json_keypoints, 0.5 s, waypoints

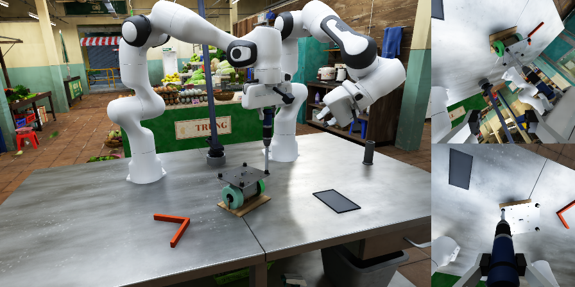R 448 81 335, 1 0 -100, 31 -95 0, 31. L 483 281 303, -34 -72 -61, 44 -69 57, 56. Camera 1300 -319 541, -92 23 -31, 25 97 -5
{"right": {"points": [446.8, 80.5, 455.4, 440.4, 104.8, 335.4, 456.4, 56.2, 335.5]}, "left": {"points": [523.8, 366.8, 376.0, 500.0, 254.4, 324.7, 466.5, 306.7, 281.5]}}

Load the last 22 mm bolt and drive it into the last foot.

{"right": {"points": [446.7, 79.6, 447.4, 445.3, 89.9, 327.5, 451.5, 70.9, 327.4]}, "left": {"points": [534.3, 354.9, 380.0, 486.5, 245.0, 341.9, 476.1, 294.9, 286.0]}}
